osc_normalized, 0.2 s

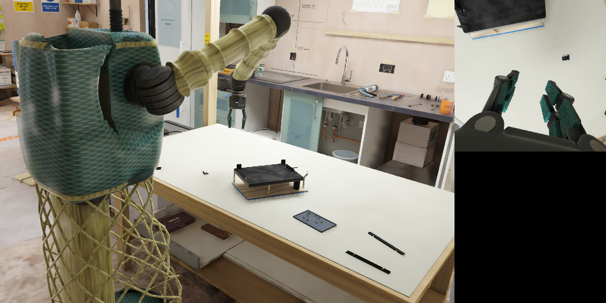R 734 67 250, 3 2 -100, -66 75 -1, 53. Base. Camera -679 -1274 800, 67 66 -34, 71 -70 4

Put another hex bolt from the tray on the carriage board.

[-0.004, -0.013, -0.004, 0.000, 0.000, 0.000, 0.05, 0.000, 0.000, 0.000]
